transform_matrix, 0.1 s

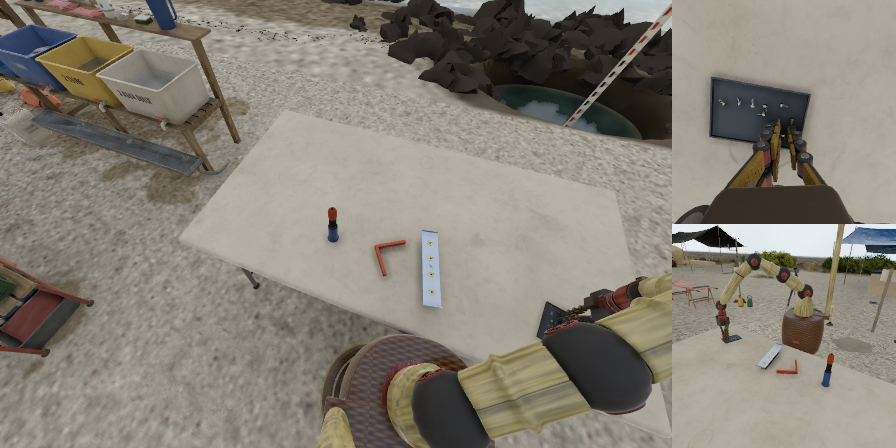R 364 -579 22, 0 0 -100, 97 -25 0, 11. Base. Camera 44 195 957, 52 9 -85, 16 -99 0
matrix: 0.247 0.969 -0.002 0.364 0.969 -0.247 0.003 -0.579 0.003 -0.002 -1.000 0.022; gripper: 0.011
base: 0.000 0.000 0.000

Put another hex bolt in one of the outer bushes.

matrix: 0.247 0.969 0.004 0.363 0.969 -0.247 0.007 -0.579 0.008 0.002 -1.000 0.021; gripper: 0.007
